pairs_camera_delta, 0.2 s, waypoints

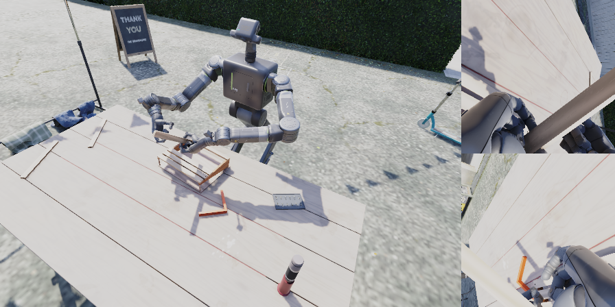R -294 -92 1160, 86 42 -30, -44 90 2, 28, tips 16 17 107, 16 76 107, 6 43 74, -10 40 66, -21 39 59. L -242 -68 1182, -82 -41 40, 43 -90 -6, 11, tips 18 -28 106, 18 -64 107, 6 -45 63, -10 -43 56, -22 -42 51. Base. Camera 948, 5 -76 -65

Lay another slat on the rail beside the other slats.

R: position x=-15 y=-6 z=+17 rotation rx=+0.8 ry=-13.9 rz=-0.4 grip=-1 thumb thumb_x=+0 thumb_y=+0 thumb_z=+0 index index_x=+0 index_y=+0 index_z=+0 middle middle_x=+0 middle_y=+0 middle_z=+0 ring ring_x=+0 ring_y=+0 ring_z=+0 little little_x=+0 little_y=+0 little_z=+0 | L: position x=+6 y=+4 z=+5 rotation rx=-6.3 ry=+3.6 rz=-0.6 grip=-11 thumb thumb_x=+0 thumb_y=-7 thumb_z=-4 index index_x=+2 index_y=+10 index_z=-4 middle middle_x=+0 middle_y=+1 middle_z=+1 ring ring_x=+0 ring_y=+0 ring_z=+0 little little_x=+0 little_y=+0 little_z=+0 | base forward=+0 left=+0 turn_left=+0.0
